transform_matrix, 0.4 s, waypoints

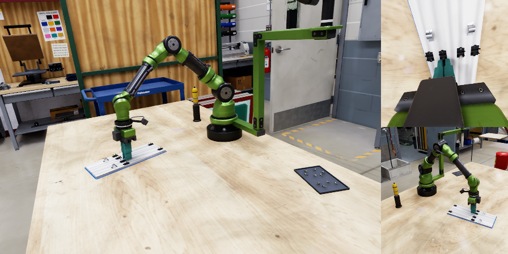R 474 7 25, 7 2 -100, 29 -96 0, 6. Camera 621 1013 473, -38 -86 -33, -90 43 -8
matrix: 0.956 0.286 0.065 0.474 0.286 -0.958 0.019 0.007 0.068 0.001 -0.998 0.025; gripper: 0.006

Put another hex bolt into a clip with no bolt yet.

matrix: 0.964 0.257 0.066 0.476 0.256 -0.966 0.016 0.008 0.068 0.001 -0.998 0.024; gripper: 0.000
